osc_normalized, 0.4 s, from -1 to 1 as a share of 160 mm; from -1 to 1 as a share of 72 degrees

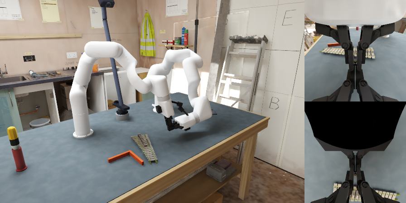R 466 52 114, 5 20 -98, 97 -26 0, 6. L 471 71 73, -25 -95 -19, -97 26 0, 2. Camera 1304 -710 613, -75 58 -31, 61 79 -2

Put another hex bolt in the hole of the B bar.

[0.000, 0.000, 0.000, 0.000, 0.000, 0.000, 0.99, -0.002, 0.001, 0.000, 0.000, 0.000, 0.000, 0.63]
